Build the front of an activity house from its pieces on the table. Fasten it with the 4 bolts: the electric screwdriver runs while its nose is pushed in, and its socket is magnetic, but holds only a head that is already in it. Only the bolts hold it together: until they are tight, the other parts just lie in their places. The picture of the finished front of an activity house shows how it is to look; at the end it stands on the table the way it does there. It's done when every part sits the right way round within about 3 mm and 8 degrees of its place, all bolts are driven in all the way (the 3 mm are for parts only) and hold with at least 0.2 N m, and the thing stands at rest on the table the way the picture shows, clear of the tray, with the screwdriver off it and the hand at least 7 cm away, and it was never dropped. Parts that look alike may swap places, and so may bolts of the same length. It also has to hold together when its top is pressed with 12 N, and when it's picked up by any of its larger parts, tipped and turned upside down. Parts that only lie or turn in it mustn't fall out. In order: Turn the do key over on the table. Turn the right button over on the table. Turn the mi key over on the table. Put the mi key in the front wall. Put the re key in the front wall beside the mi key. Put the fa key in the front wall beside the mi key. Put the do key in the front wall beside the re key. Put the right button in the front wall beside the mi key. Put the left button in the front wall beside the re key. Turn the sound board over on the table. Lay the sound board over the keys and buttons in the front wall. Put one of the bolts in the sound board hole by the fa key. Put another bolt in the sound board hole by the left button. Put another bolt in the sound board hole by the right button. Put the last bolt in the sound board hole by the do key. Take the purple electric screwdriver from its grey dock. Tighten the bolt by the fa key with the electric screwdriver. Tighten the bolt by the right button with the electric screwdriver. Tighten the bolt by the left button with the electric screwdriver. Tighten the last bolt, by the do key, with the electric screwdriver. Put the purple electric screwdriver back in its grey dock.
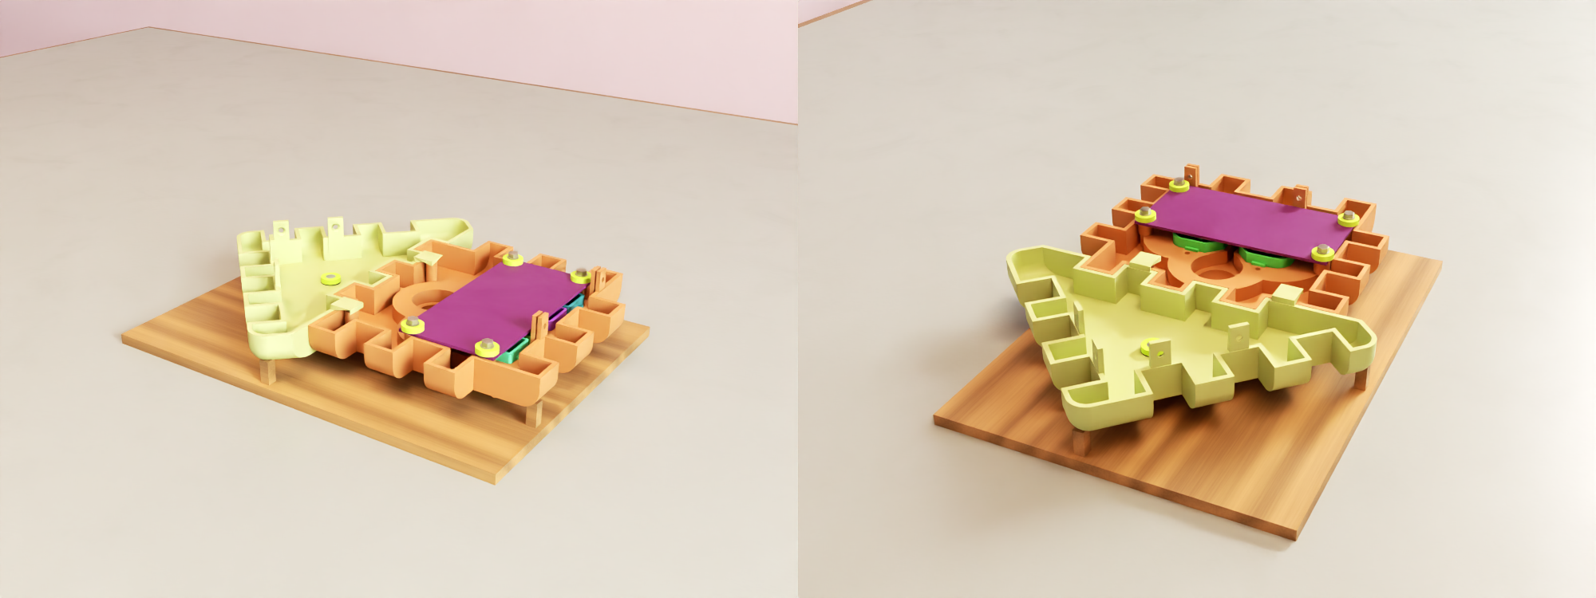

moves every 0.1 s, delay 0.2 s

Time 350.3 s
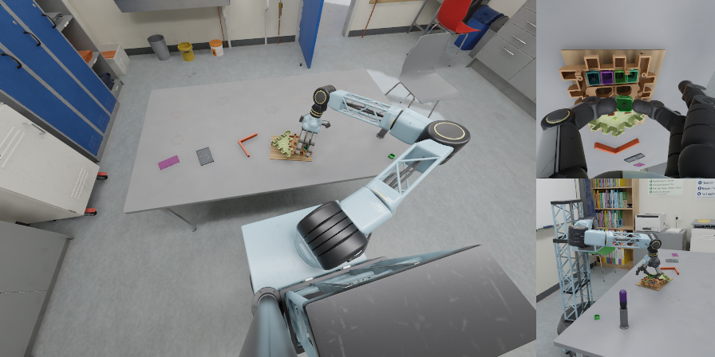C561 R548703419476596483492480402022t500474658i530595676m500520660r470594676e641620347

hold
hold
hold
hold
Rt500504498
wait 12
R500500500500499498500
R501500500499499495500
R501499500499498491500
R502498500498496488500e484482518
R502498499498497488500
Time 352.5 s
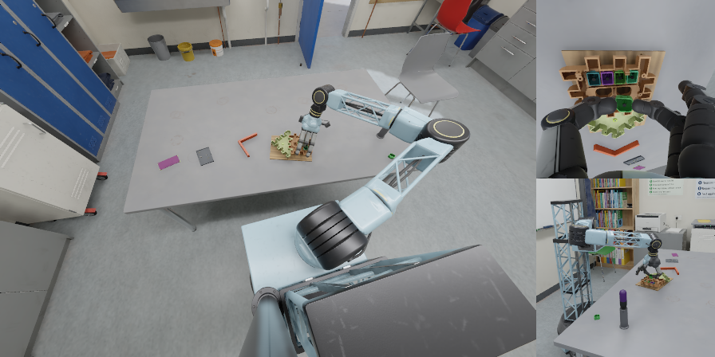C561 R548704419481596482492480402022t500474658i530595676m500520660r470594676e638616350

R501498500499498491500
R501498500499498495500
R501499500
R500500500500500499500
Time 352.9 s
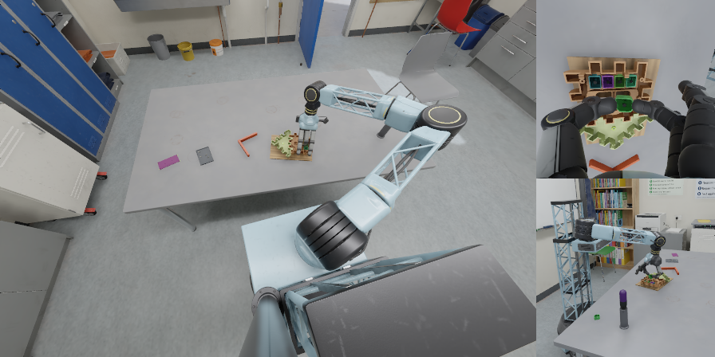C561 R549702419496598479493479402022t500474658i530595676m500520660r470594676e633610356

hold
hold
hold
hold
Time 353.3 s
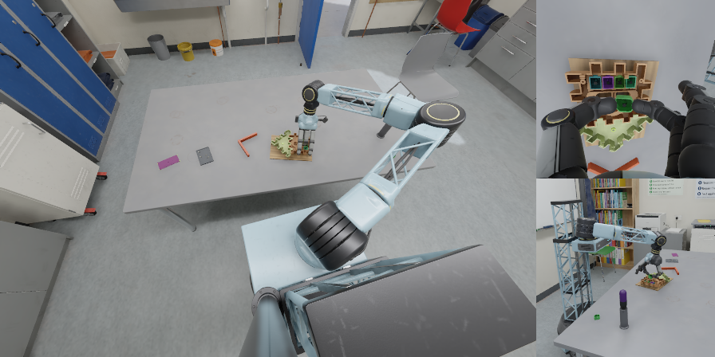C561 R549702419498598479493479402022t500474658i530595676m500520660r470594676e633609356

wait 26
R499502499501500501500
R498505499502500502500
R497506498
R497506497
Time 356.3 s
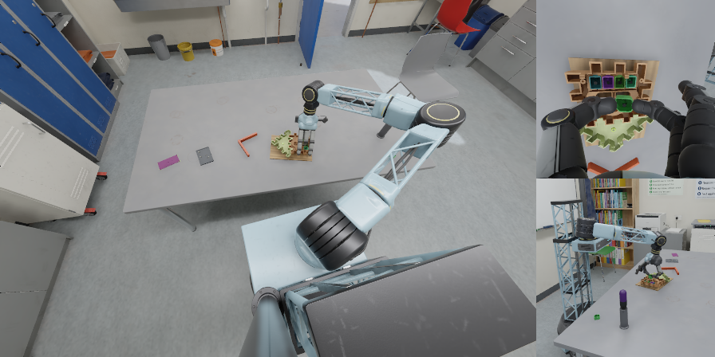C561 R549703419497598480494480402022t500474658i530595676m500520660r470594676e634610355

R497507497
R498507498
R499505500
R500504500
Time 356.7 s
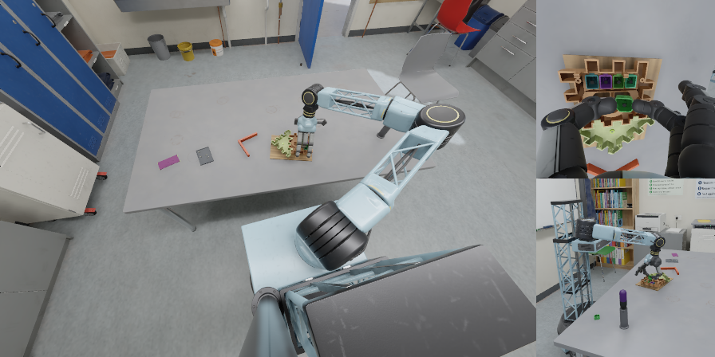C561 R548706418496598481494480402022t500474658i530595676m500520660r470594676e633611356

R500503500
R500502500
R501501500500499499500
R502500500500499498500
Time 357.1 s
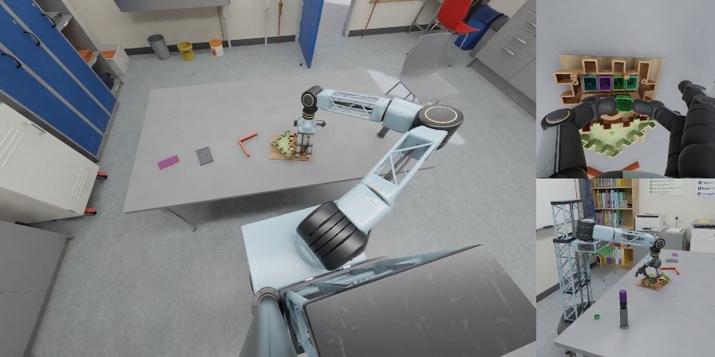C561 R548707418496598481494480402022t500474658i530595676m500520660r470594676e633612356

R501499500500499497500e496498504
R500499500500499495500
R499500500500499494500
R499500500499500494500
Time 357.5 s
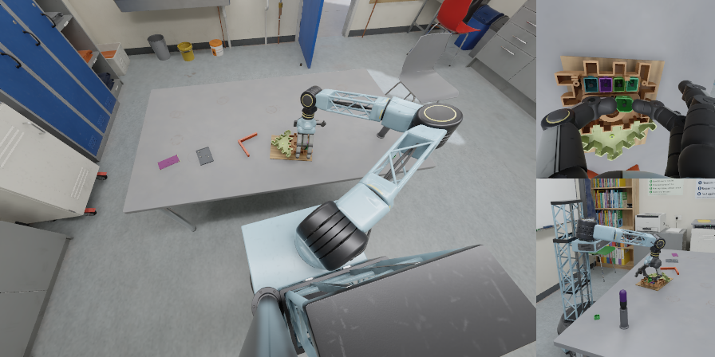C561 R548707418500598481495481402022t500474658i530595676m500520660r470594676e632610358

R499500500499499495500
R499499501500499494500
R499499500500499494500
R498500500499499494500
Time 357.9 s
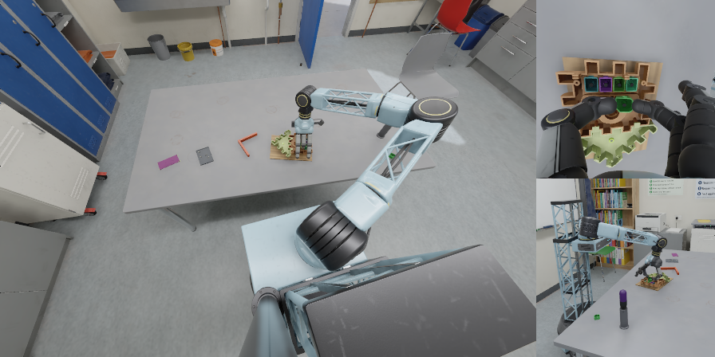C561 R548707418508598480494480402022t500474658i530595676m500520660r470594676e627607361

R498500500499499494500e490498509
R498499500500499494500
R498500499500499494500
R498500500499499494500
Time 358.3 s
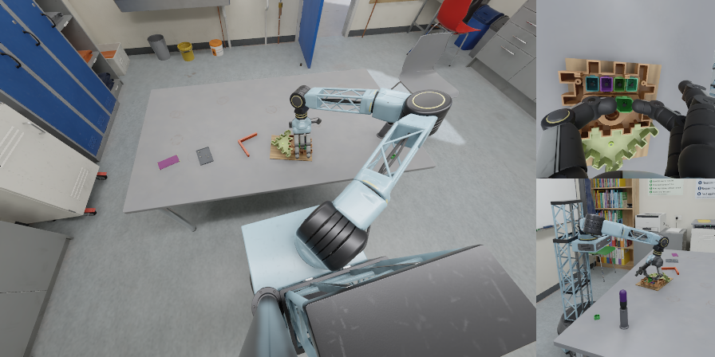C561 R548707418517596479494480402022t500474658i530595676m500520660r470594676e622605365

R498500501499499494500
R499500501500499494500
R499500500500499494500
R499500499499499495500
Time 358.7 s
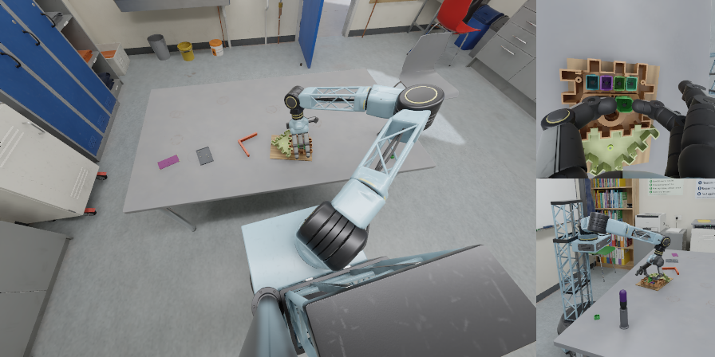C561 R547707418526594479493480402022t500474658i530595676m500520660r470594676e617602370

R498500500499499495500
R498500500500499495500
R499500501500499496500
R500500501500499497500
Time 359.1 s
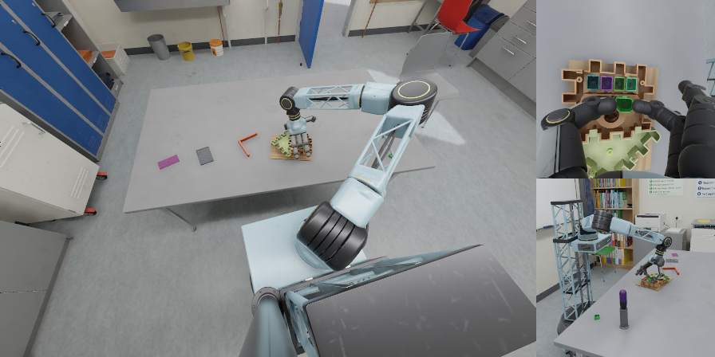C561 R547707419533592479493480402022t500474658i530595676m500520660r470594676e612600373

R501500501502500498500e499501501
R500500500503500499500
R500500499504500499500
R500500499505500499500
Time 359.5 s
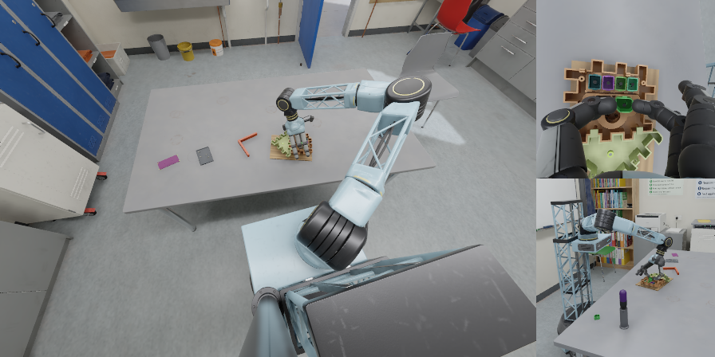C561 R547707419537591480493482402022t500474658i530595676m500520660r470594676e611600374

R500501499506500499500
R501502499506500499500
R500502499505500499500
R500501499505499499500
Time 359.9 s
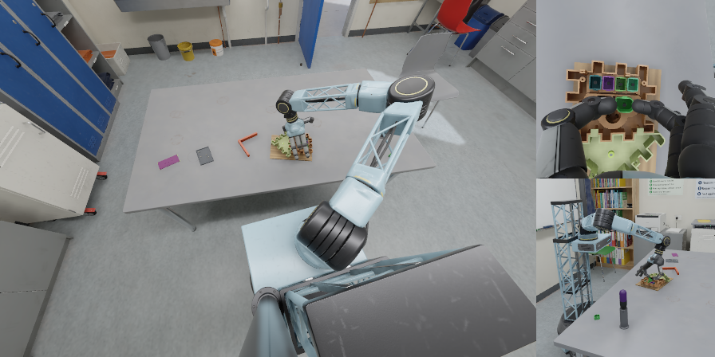C561 R547708419539591487493489401022t500475658i530595676m500520660r470594676e611598373

R500501499505500499500
R500501499504500500500
R500501499
hold
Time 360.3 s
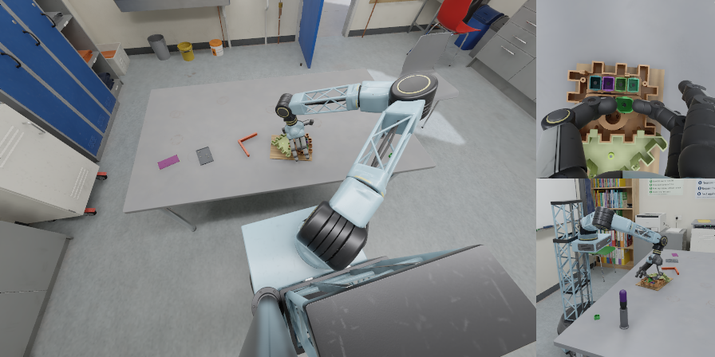C561 R547708418540591494493497400022t500475658i530595676m500520660r470594676e612596372

hold
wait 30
R500500500501500499500
R499500500501500497500e496502504
R499501500501500496500
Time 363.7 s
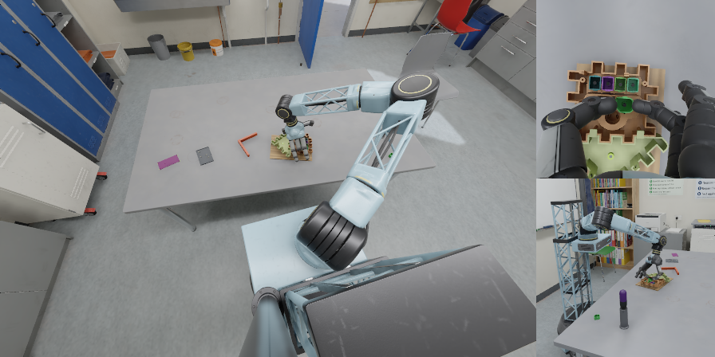C561 R547708418540592495493498400022t500475658i530595676m500520660r470594676e612596372

R499501500502500496500
Rt500502499m500497499
Rt500499500m500500501
Rm500501500
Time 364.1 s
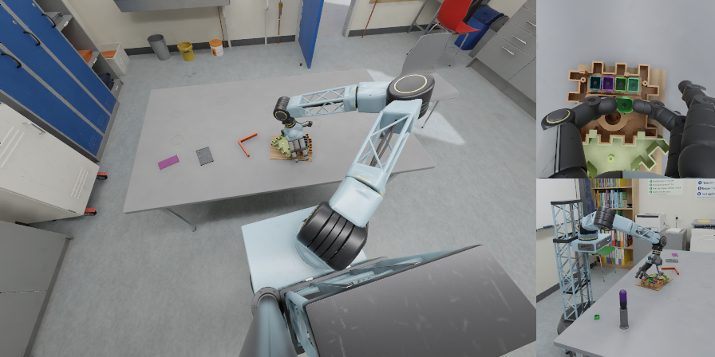C561 R547709418545590497493501400022t500475658i530595676m500520660r470594676e610597374

R500500500
Rt500498500m500502499
Rt500496500i500513493m500506500r500513493
Ri500520489r500520489
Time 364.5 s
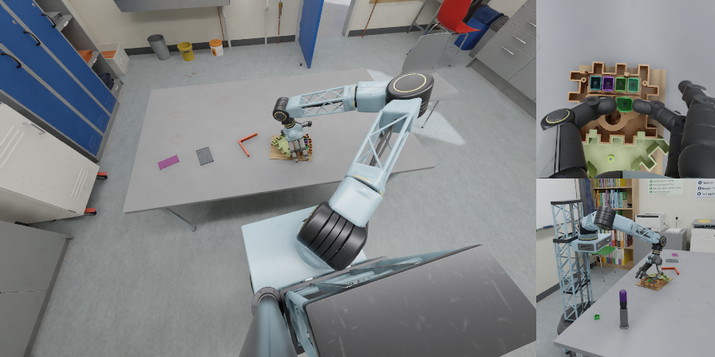C561 R547709418545589498493501400023t500474658i530595676m500521661r470594676e610597374

Rt500498500m500504500
Ri500515490r500514490
Ri500512491r500512491
Ri500509492
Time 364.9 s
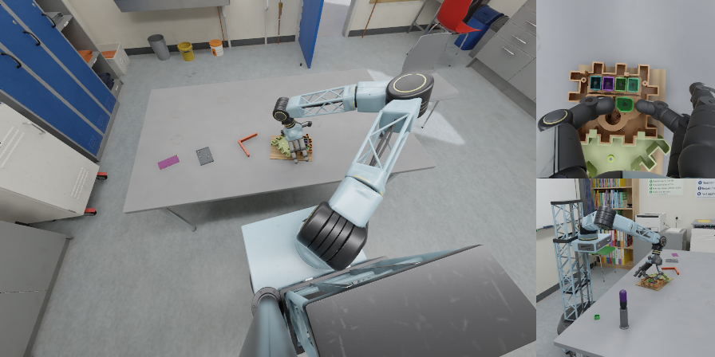C561 R547709418545589497493501400032t500471658i530613666m500526660r470613666e610597374

Ri500506495
Rr500503497
Ri500504496
Ri500503497
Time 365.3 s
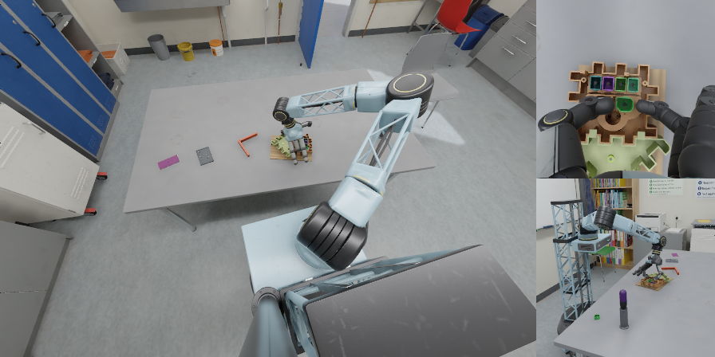C561 R547709418545589497493501400032t500471658i530622660m500526660r470623658e610597374

hold
Ri500504497r500501500
hold
Ri500503497
Ri500501499
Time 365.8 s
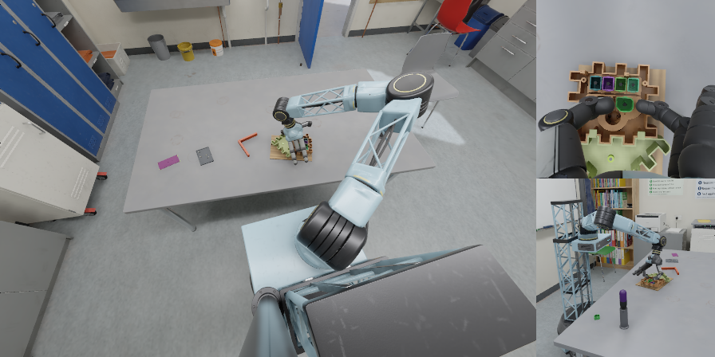C561 R547709418545589497493501400032t500471658i530624658m500526660r470626656e610597374

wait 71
R500499500
R500497500
R501493500500501500500
R504489501501502500500
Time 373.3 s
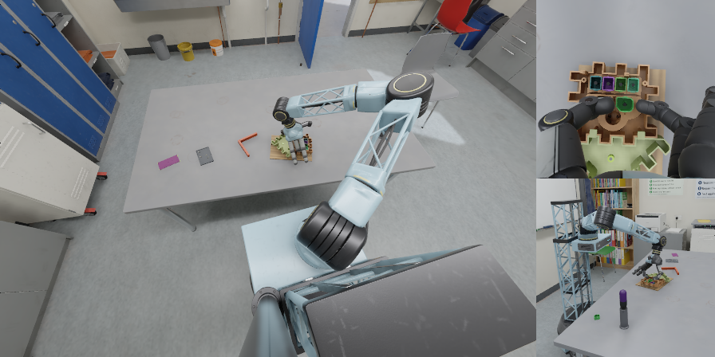C561 R547708418545589498493501400032t500471658i530625656m500526660r470625657e610596374

R512484503503505501500t500498500m500502500e511490489
R523480505505510502500
R534480508507516503500e527488474
R542485510509521504500
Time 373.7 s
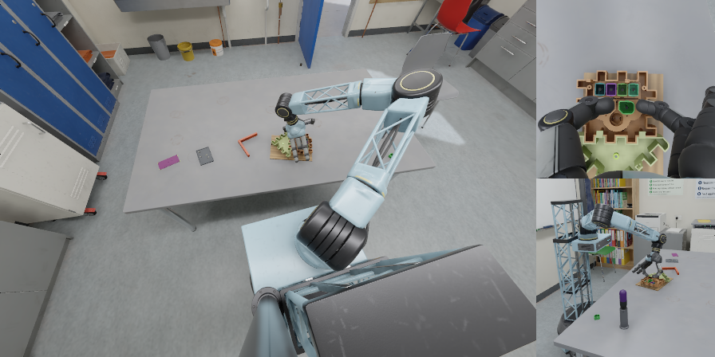C561 R552702419543590498485505401034t500470658i530625656m500527660r470625657e614591369

R549490510510524505500e535495466
R553490509511525505500e536498463
R555494506510525505500
R555498505509525505500e532502462
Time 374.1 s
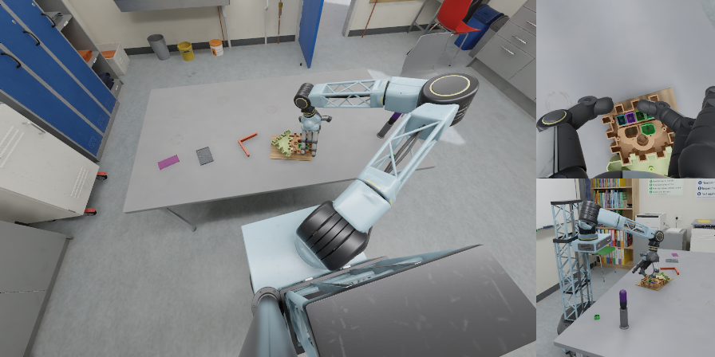C561 R572696424536593497451516414036t500469658i530625656m500528660r470625657e628589354

R555501503509525505500e531507463
R556504500509525505500e529508463
R556505498508525505500e526508463
R555507496507525505500e523510464
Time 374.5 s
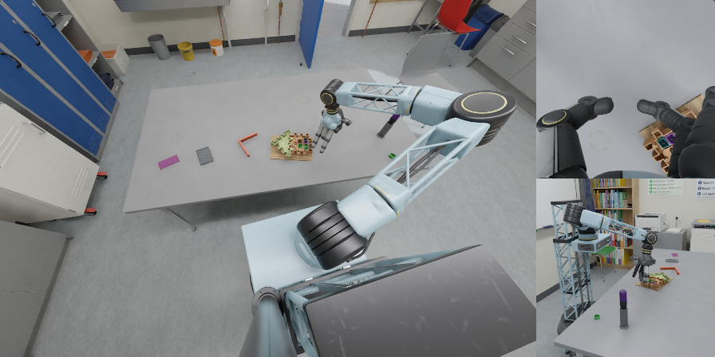C561 R596697425527596498422521442036t500469658i530625656m500528660r470625657e641591338

R552508495506524505500e520511467
R550508495506523504500
R547508495505522504500e515511473
R545508493504520504500
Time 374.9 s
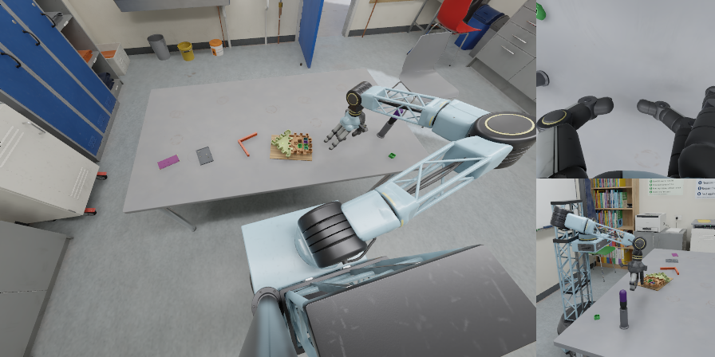C561 R619700423519598498404518477036t500469658i530625656m500528660r470625657e650594324

R544506492504519503500e513511475
R543503490504520503500
R542503488503520504500e510508475
R543504487502520504500
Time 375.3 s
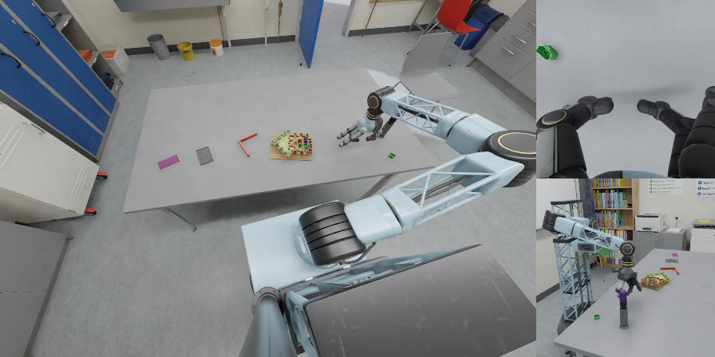C561 R639703419513599499401513508036t500469658i530625656m500528660r470625657e656600313

R543504486502520504500e508510477
R543505485502520504500
R544506483502519503500e507511478
R543507483502519503500
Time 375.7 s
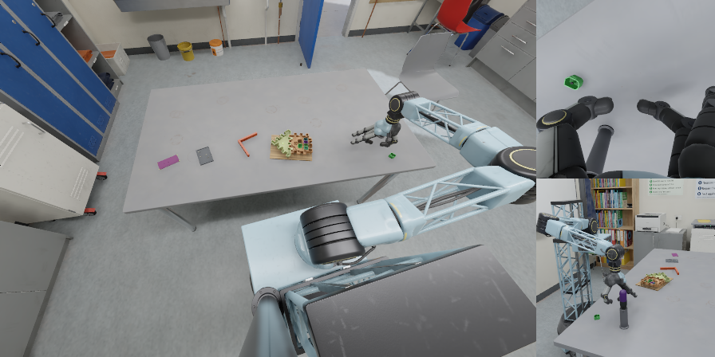C561 R657704413506600499408506538036t500469658i530625656m500528660r470625657e659603303

R539507483501518503500
R534505484500516503500e505508485
R524503488500512502500
R516502491500508501500
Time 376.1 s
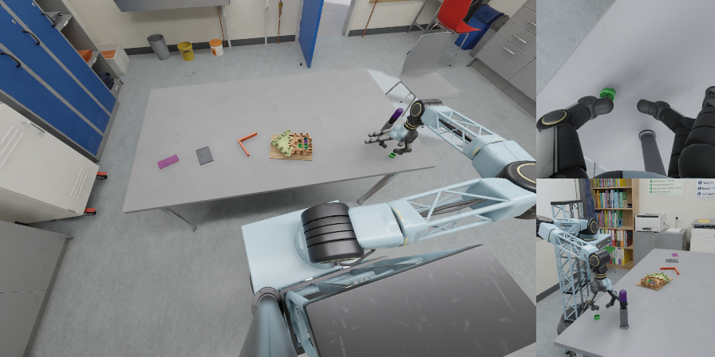C561 R674707406501600500421501562036t500469658i530625656m500528660r470625657e662608295

R507501496
R502499499500501500500
hold
hold
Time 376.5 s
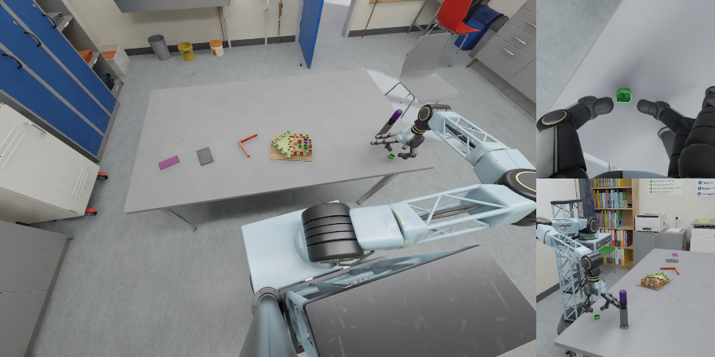C561 R679709404499600500426499568036t500469658i530625656m500528660r470625657e662610293

hold
hold
R500500500
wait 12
R500502500
R501506501
R502510501
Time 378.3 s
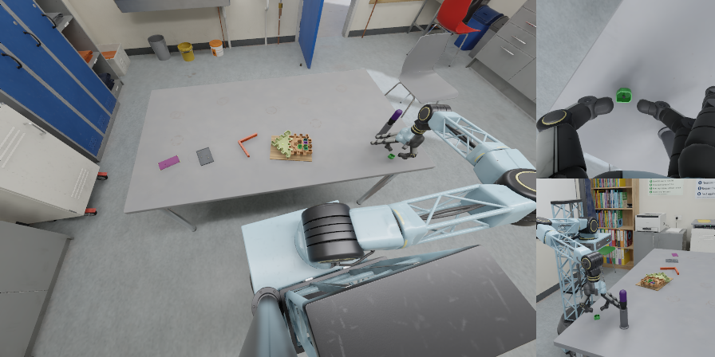C561 R679709404499600500426500567036t500469658i530625656m500528660r470625657e662610293

R503513500
R502513500500501499500
R501509500
R500504500
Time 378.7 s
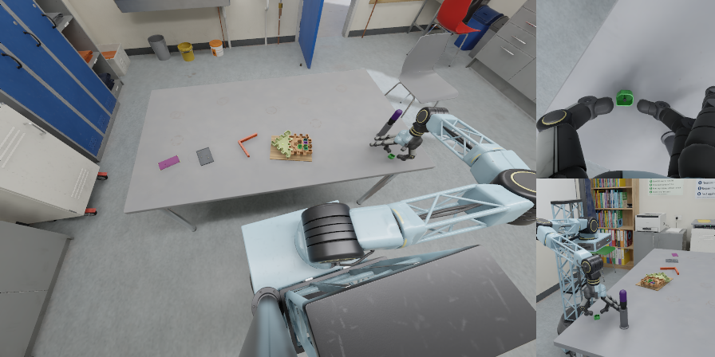C561 R679715404499600500427500568036t500469658i530625656m500528660r470625657e662612295

R500501500
hold
Rt500503500m500498500
Rt500506500m500495500
Rm500495500
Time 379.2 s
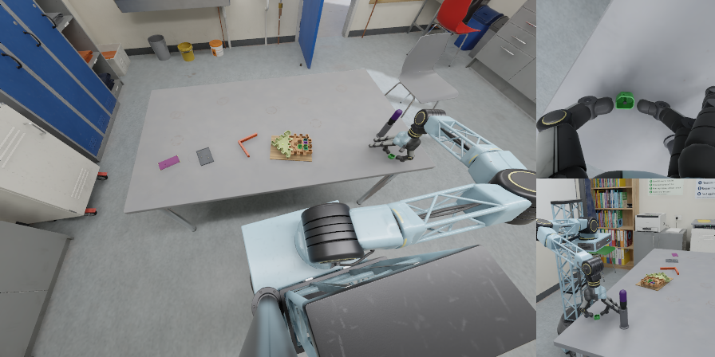C561 R680716404500600500427500568035t500469658i530625656m500528660r470625657e662612295

Rm500495500
Rt500503500m500495500
Rm500496500
Rt500503500
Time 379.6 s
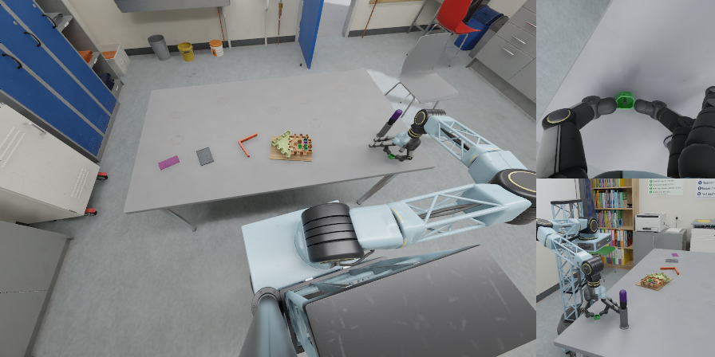C561 R680716404500600500427500568024t500475658i530625656m500522660r470625657e662612295

Rt500499499i500499501m500498498
Rt500501498i500494505m500495497r500497503
Rt500502498i500493506m500494497r500492507
Rt500504498i500493506m500494498r500491508
Ri500492506r500491507
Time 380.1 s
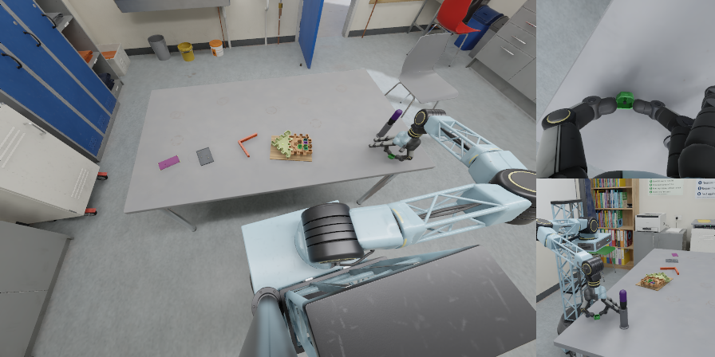C561 R680716404500600500427500568023t500474658i530622659m500520660r470624658e662612295

Ri500492506m500494498r500491507
Ri500492506r500492505
Ri500492505r500493505
Ri500492505
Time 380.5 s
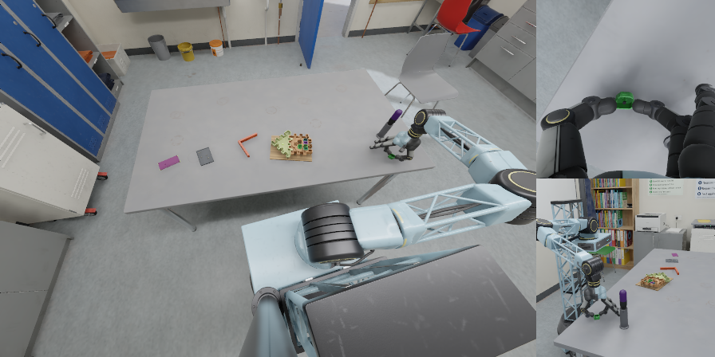C561 R680716404500600500427500568023t500474658i530613666m500520660r470613667e662612295

Ri500492505r500495503
Ri500492505r500498501
hold
Ri500497502r500498501
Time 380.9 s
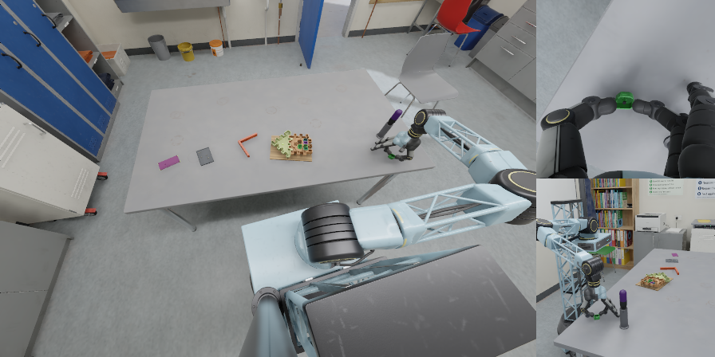C561 R680716404500600500427500568023t500474658i530604672m500520660r470605672e662612295

Ri500499500
Rr500497502
Rr500497501
Ri500498501
R500498500i500497501e501503499
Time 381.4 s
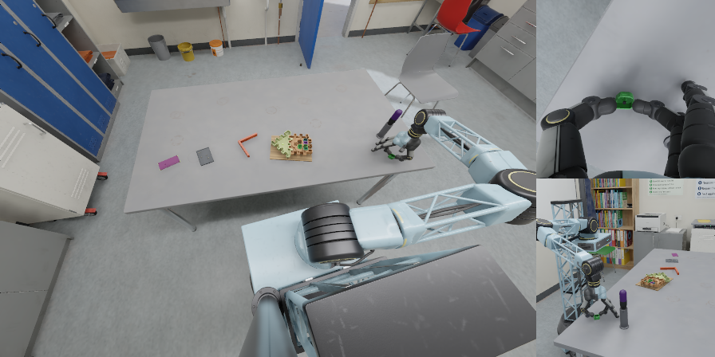C561 R680716404500600500427500568023t500474658i530599675m500520660r470602673e662612295

R499496500r500496502
R493494502500501501500i500497501r500495502
R485492505501502501500
R474490510501504501500r500497501
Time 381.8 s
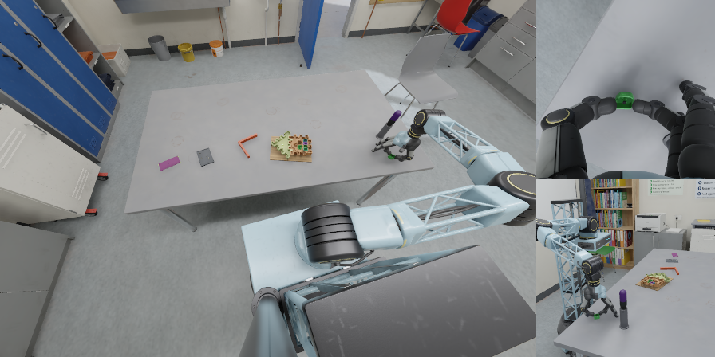C561 R678716404499600500427500569023t500474658i530596676m500520660r470598675e662614295

R466491514501507502500r500498501e498495507
R461493516502508502500
R459496515502508502500e498498508
R457496513502508503500
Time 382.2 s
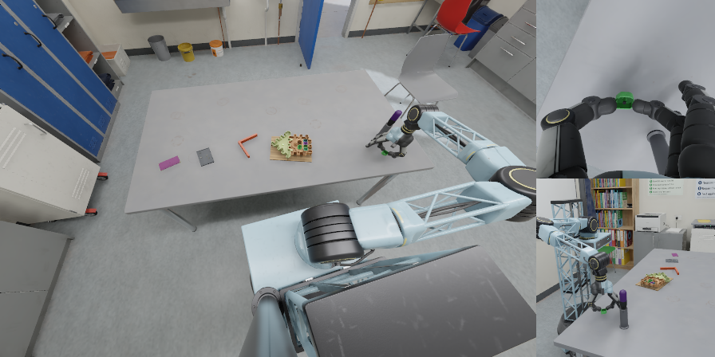C561 R665712410498600502434497575023t500474658i530595676m500520660r470595676e662610297

R457496512502508503500e497498509
R458495512501508503500
R458495512501508503500e497498511
R456494514502508503500
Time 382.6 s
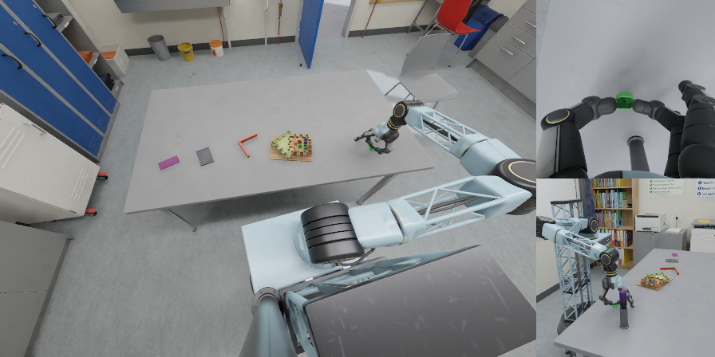C561 R646708416495600505444493583023t500474658i530595676m500520660r470594677e660607302

R452495513502508504500e497498513
R447494513502509504500
R445494511502510504500e495497515
R443493509502511504500
